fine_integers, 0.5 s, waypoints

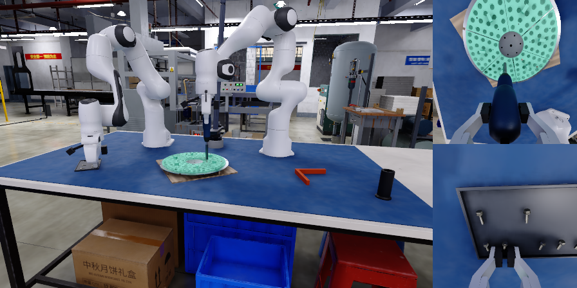R 499 -435 16, 0 0 -100, -86 -52 0, 6. L 392 52 222, 0 1 -100, -97 -25 0, 36. Camera 1406 326 380, -95 -21 -24, -22 97 1
49935,-43457,1553,27331,-15439,23,573,39229,5151,22204,-24775,19171,71,3614

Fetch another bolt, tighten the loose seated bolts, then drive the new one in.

50033,-43708,1403,27331,-15442,21,786,39119,5276,22447,-24789,19169,49,2662
